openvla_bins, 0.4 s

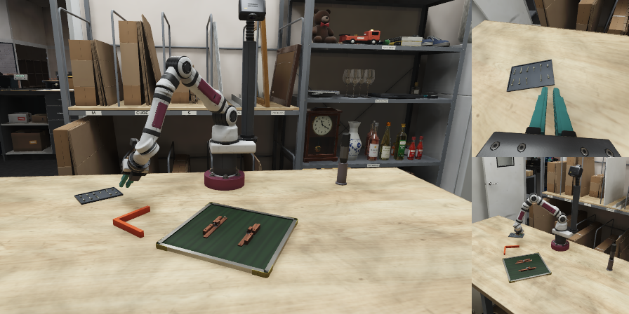R -400 98 1146, -52 53 67, 83 11 55, 11. Camera 1212, 2 -97 -25

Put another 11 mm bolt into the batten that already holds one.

108 136 150 161 110 95 35
